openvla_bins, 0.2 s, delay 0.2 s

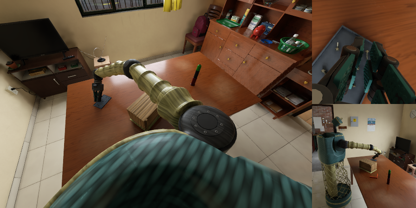R -530 -38 984, -11 98 16, -99 -12 9, 12. Base. Head -50 54. Camera 818, 0 -59 -81

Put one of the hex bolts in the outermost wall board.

128 131 131 128 129 129 27 128 128 128 128 128
